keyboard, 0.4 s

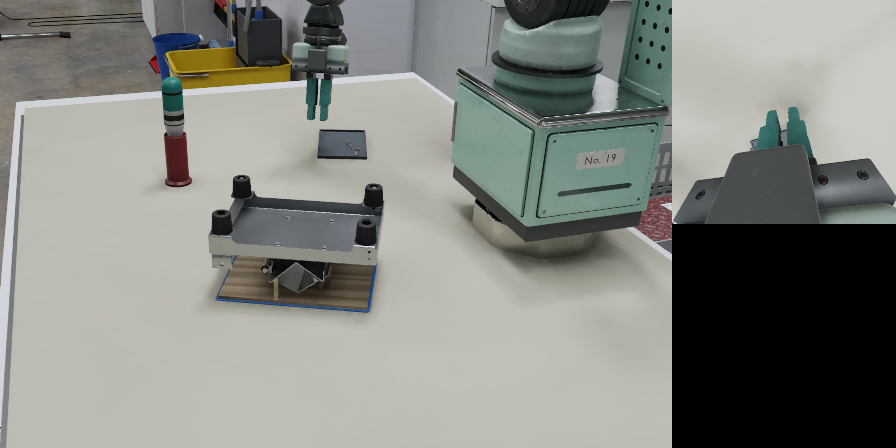R -24 482 1405, -5 97 -24, -99 -1 17, 12. Camera 591, 1 45 89, 100 -2 0

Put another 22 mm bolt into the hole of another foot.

> d23 f11 w46 k13 q9 j1
